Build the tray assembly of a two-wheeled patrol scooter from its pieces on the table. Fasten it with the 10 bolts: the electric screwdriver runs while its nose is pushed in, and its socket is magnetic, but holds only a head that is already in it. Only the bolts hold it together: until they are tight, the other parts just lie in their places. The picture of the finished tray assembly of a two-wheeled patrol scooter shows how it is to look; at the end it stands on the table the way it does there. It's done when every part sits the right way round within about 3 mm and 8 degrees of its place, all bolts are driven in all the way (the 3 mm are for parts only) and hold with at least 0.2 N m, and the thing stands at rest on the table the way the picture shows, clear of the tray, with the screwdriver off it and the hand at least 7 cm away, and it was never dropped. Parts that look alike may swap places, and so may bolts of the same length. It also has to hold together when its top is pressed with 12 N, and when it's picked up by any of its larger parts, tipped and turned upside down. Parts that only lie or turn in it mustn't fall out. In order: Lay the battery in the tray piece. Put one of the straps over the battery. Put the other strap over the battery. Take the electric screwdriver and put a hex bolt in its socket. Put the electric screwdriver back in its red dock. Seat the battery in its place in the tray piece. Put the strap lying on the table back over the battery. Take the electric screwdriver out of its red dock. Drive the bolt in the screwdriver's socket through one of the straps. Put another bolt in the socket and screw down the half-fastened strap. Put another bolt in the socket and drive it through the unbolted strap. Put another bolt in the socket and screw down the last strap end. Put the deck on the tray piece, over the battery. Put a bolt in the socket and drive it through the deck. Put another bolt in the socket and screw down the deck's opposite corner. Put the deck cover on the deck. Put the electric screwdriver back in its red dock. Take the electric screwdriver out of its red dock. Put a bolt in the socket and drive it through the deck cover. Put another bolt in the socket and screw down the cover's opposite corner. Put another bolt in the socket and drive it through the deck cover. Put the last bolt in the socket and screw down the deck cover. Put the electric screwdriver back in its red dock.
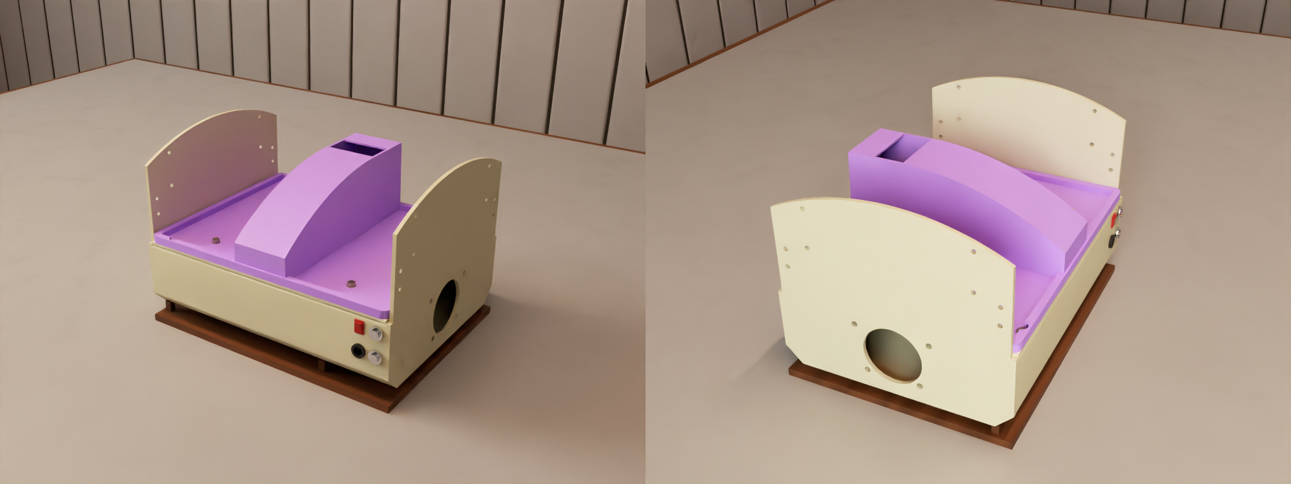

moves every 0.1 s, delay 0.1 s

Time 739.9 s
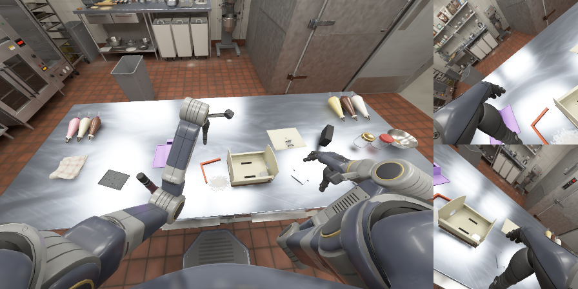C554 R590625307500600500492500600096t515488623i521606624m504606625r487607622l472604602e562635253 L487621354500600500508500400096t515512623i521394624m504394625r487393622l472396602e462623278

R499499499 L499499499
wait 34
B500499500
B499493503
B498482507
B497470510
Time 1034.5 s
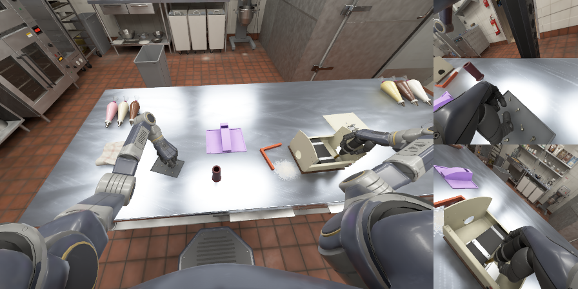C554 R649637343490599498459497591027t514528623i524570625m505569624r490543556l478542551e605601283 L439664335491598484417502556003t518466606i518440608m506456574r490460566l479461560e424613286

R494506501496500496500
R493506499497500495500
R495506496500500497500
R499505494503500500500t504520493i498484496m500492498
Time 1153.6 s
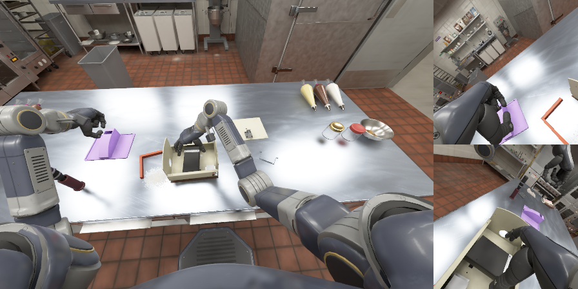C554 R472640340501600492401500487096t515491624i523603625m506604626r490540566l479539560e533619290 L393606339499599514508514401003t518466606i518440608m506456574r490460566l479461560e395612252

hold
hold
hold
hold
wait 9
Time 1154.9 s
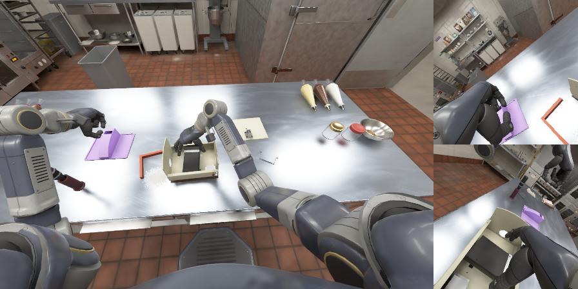C554 R472640340501600492401500487096t515491624i523603625m506604626r490540566l479539560e533619290 L393606339499599514508514401003t518466606i518440608m506456574r490460566l479461560e395612252

hold
hold
hold
hold
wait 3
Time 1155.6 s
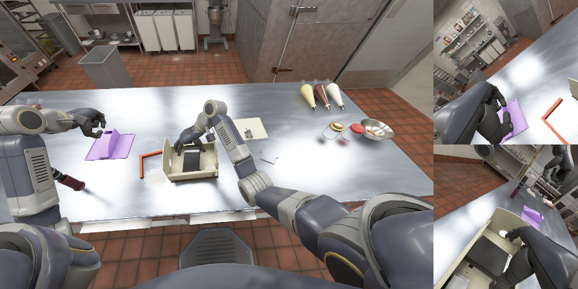C554 R472640340501600492401500487096t515491624i523603625m506604626r490540566l479539560e533619290 L393606339499599514508514401003t518466606i518440608m506456574r490460566l479461560e395612252

hold
hold
hold
hold
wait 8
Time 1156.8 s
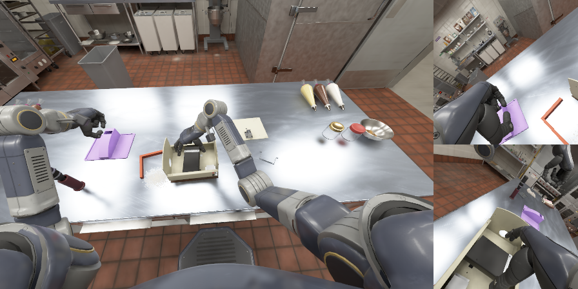C554 R472640340501600492401500487096t515491624i523603625m506604626r490540566l479539560e533619290 L393606339499599514508514401003t518466606i518440608m506456574r490460566l479461560e395612252

hold
R500501499
R499506499501501500500
R498511499501503499500t500503501i500498501m500501500
R497516499500504500500t500509502i500495501m500497500r500500499l500500499
R496519499500503500500t500517503i500492502m500493501r500500497l500500498
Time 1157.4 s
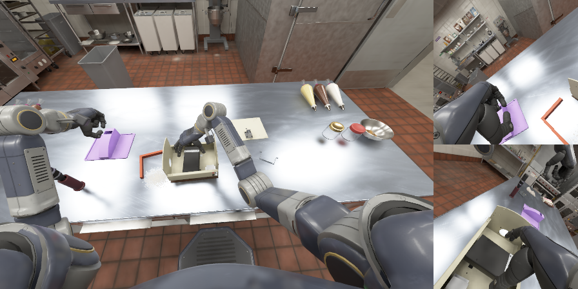C554 R471644340501600493400500490096t515492624i523602625m506604626r490540566l479539560e533620288 L393606339499599514508514401003t518466606i518440608m506456574r490460566l479461560e395612252

R497518500500503500500t500524502i500489502m500488500l500500497
R498516499t499494498i500502499m500499499r500500499l501500500
R499515499500501500500r500500502l500500502
R500513499t500484498l500500502
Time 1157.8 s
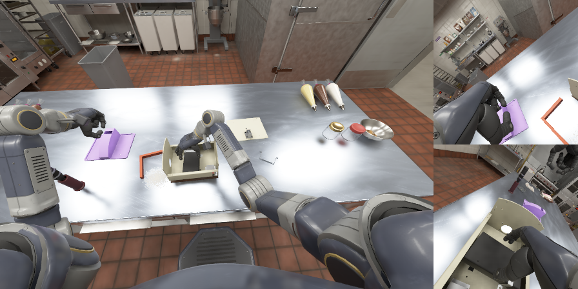C554 R469652340501600492400500494077t515504626i523596627m506597625r490540564l479539558e534622286 L393606339499599514508514401003t518466606i518440608m506456574r490460566l479461560e395612252

R501512499m500502500
R501510499
R501508499
R501506499
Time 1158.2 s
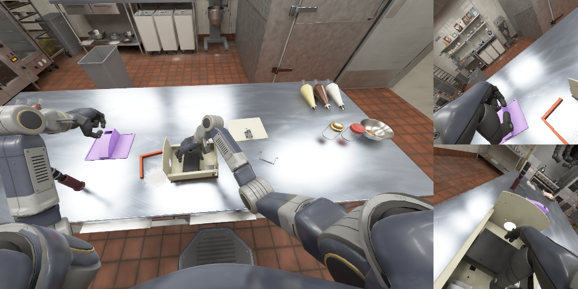C554 R469657340501600492400501494092t515493625i523600625m506600625r490540566l479539559e534622285 L393606339499599514508514401003t518466606i518440608m506456574r490460566l479461560e395612252

hold
R501500499
hold
hold
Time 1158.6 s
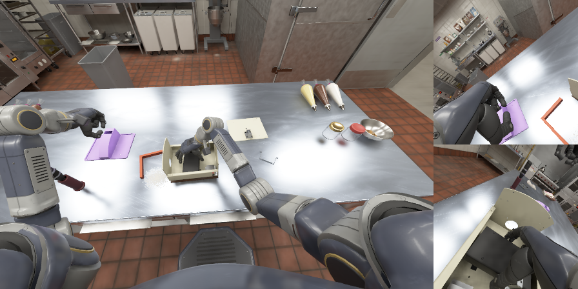C554 R469658340501600492400501494092t515493625i523600625m506600625r490540566l479539559e534623285 L393606339499599514508514401003t518466606i518440608m506456574r490460566l479461560e395612252

hold
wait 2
Rt500504500i500495500m500495500
hold
Ri500496500m500495500
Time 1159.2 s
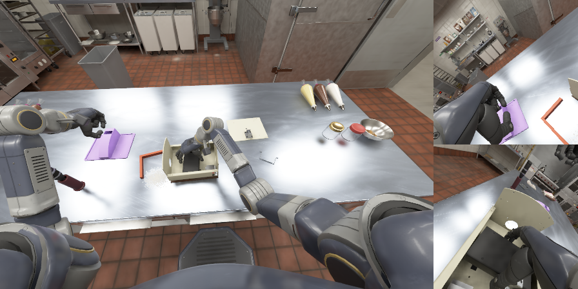C554 R469658340501600492400501494084t515497625i523596626m506596625r490540566l479539559e534623285 L393606339499599514508514401003t518466606i518440608m506456574r490460566l479461560e395612252

Rt500499500i501500500m500499500
Rt500509501i500495500m500495500r500500499l500500499
Rt500520501i500490501m500490500r500500497l501500497
Rt501530500i499486501m500486499
Rt500496499i500504500m500504500r500500501l500500502
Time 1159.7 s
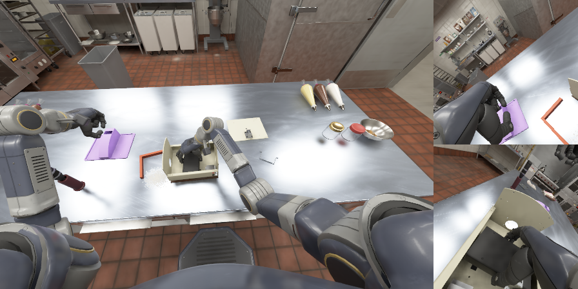C554 R469658340501600492400501494071t515504626i524590626m506590625r490540564l479539557e534623285 L393606339499599514508514401003t518466606i518440608m506456574r490460566l479461560e395612252

Rt500500499i500499500m500497500l500500502
Rt500516500i499491500m500489499r500501500l500501500
Rt501532498i499483500m500482498r500500497l501500497
Rt502535496i499483499m500482497r500500497l501500497
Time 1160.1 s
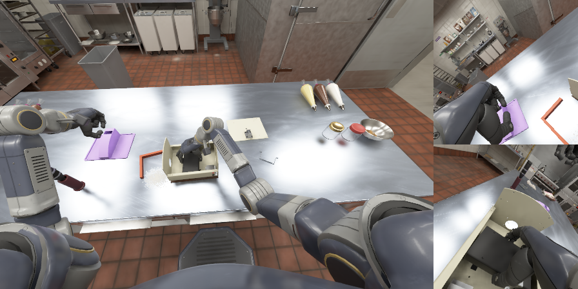C554 R469658340501600492400501494071t515504625i523590626m506590625r490540564l479540558e534623285 L393606339499599514508514401003t518466606i518440608m506456574r490460566l479461560e395612252

Rt502536495i499482499m500481497r500500497l501500498
Rr500500497l500500498
Rl500500498
Rr500500497l500500498
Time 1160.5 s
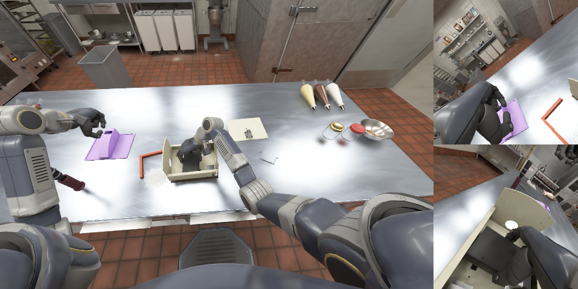C554 R469658340501600493400501494069t515505625i524589626m506589625r490540560l479539554e534623285 L393606339499599514508514401003t518466606i518440608m506456574r490460566l479461560e395612252

Rl500501498
Rr500501498l500501498
Rr500501498
Rl500501499
Rr499501499l500501499
hold
Rr500501499
Rr500502499
hold
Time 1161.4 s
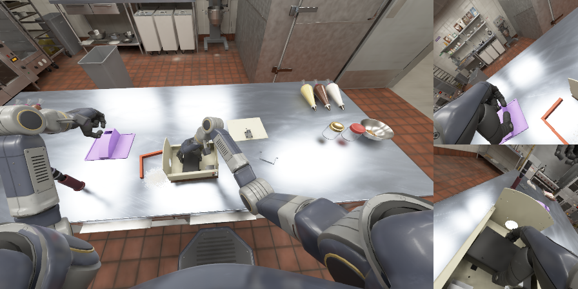C554 R469658340501600493400501494069t515505625i524589626m506589625r490543556l478541551e534623285 L393606339499599514508514401003t518466606i518440608m506456574r490460566l479461560e395612252

Rm499481497
hold
hold
hold
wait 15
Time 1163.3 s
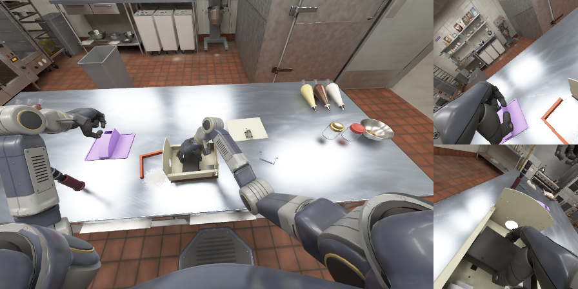C554 R469658340501600493400501494069t515505625i524589626m506589625r490543556l478541551e534623285 L393606339499599514508514401003t518466606i518440608m506456574r490460566l479461560e395612252

hold
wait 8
R501498499
R501497499
R501495499
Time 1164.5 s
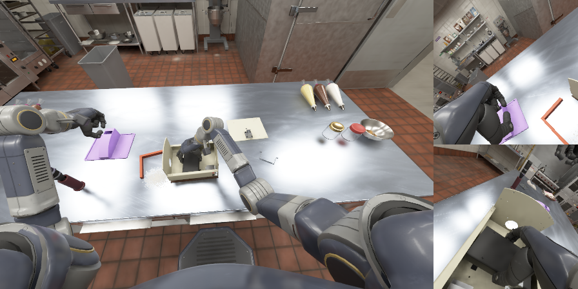C554 R469658339501600492400501494069t515505625i523589626m506589625r490543556l478541551e534623285 L393606339499599514508514401003t518466606i518440608m506456574r490460566l479461560e395612252

R501493499i499483499
R502494500
R503495500501498501500
R504496499500497500500
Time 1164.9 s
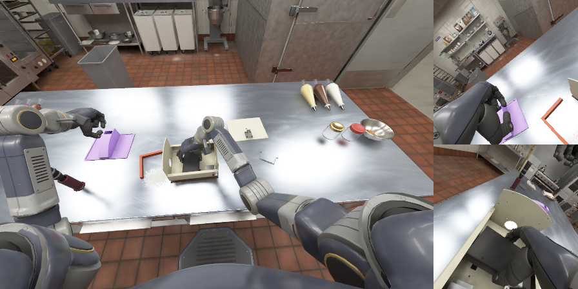C554 R470657340501600493400500493069t515504625i523589626m506589625r490543556l478541551e534623285 L393606339499599514508514401003t518466606i518440608m506456574r490460566l479461560e395612251

R504497499500497500500t501535495
R503498499500497500500
R503497498500497500500
hold
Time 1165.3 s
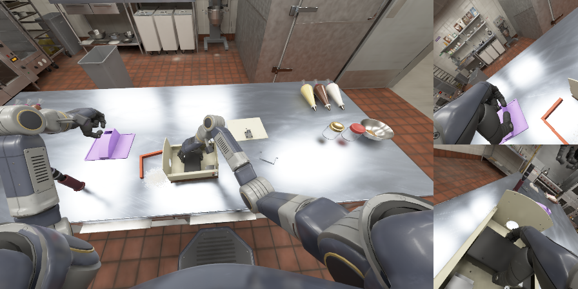C554 R471657339502600493401501488069t515504625i523589626m506589625r490543556l478541551e534622286 L393606339499599514508514401003t518466606i518440608m506456574r490460566l479461560e395612251

hold
hold
hold
hold
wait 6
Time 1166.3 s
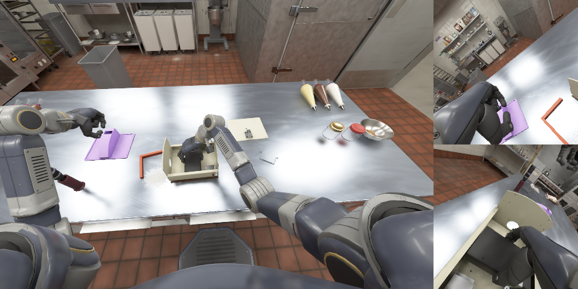C554 R471657339502600493401501488069t515504625i523589626m506589625r490543556l478541551e535622286 L393606339499599514508514401003t518466606i518440608m506456574r490460566l479461560e395612251

hold
hold
hold
hold
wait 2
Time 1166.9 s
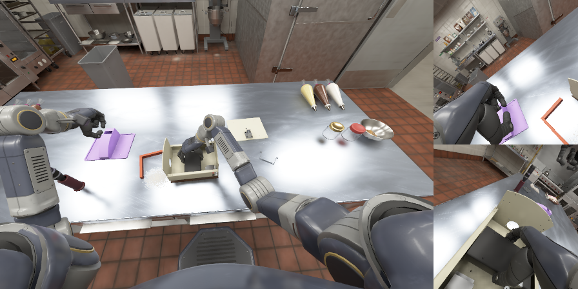C554 R471657339502600493401501488069t515504625i523589626m506589625r490543556l478541551e535622286 L393606339499599514508514401003t518466606i518440608m506456574r490460566l479461560e395612251

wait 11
Rt502536495
hold
hold
hold
hold
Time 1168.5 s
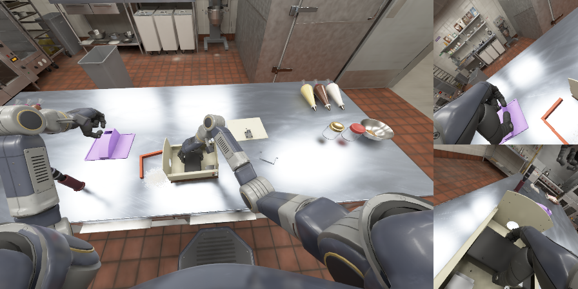C554 R471657339502600493401501488069t515504625i523589626m506589625r490543556l478541551e535622286 L393606339499599514508514401003t518466606i518440608m506456574r490460566l479461560e395613251

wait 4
Rm500481496
hold
hold
hold
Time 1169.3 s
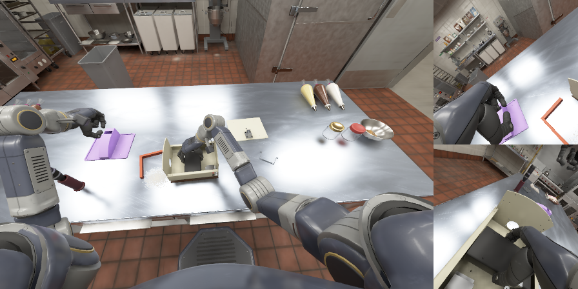C554 R471657339502600493401501488069t515504625i523589626m506589625r490543556l478541551e535622286 L393606339499599514508514401003t518466606i518440608m506456574r490460566l479461560e395613251

hold
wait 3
R502498500
R503498500500499500500
hold
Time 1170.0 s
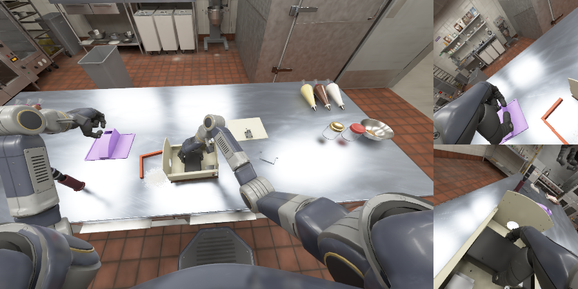C554 R471657340502600493401501488069t515504625i523589626m506589625r490543556l478541551e535622286 L393606339499599514508514401003t518466606i518440608m506456574r490460566l479461560e395613251

R501498500
R501499500
R501500500
R502501499
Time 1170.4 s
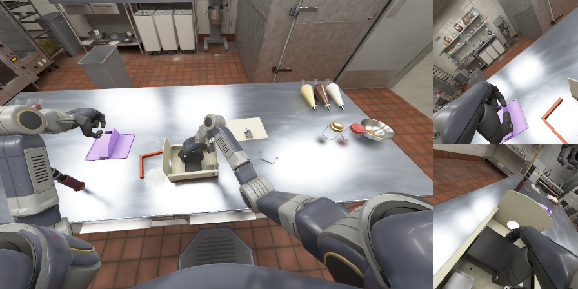C554 R472657340502600493401501487069t515504625i523589626m506589625r490543556l478541551e535622286 L393606339499599514508514401003t518466606i518440608m506456574r490460566l479461560e395613251

R501500499
R501499499
R501499499
hold
